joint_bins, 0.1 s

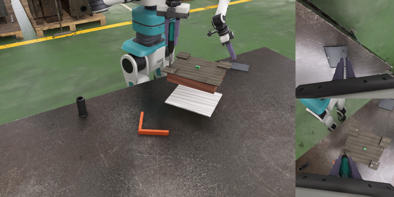R joints 106 64 -87 118 -74 101 -61, 378 -274 322, -1 2 -100, 90 45 0, 27. L joints 53 61 -91 122 -155 76 -78, 422 310 44, 44 22 -87, -44 90 0, 8. Torso joints 409. Base. Camera 1045 -1125 802, -56 58 -59, 72 69 0

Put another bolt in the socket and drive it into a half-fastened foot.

128 128 128 129 128 127 168 0 128 128 128 128 128 128 128 18 128 128 128 128
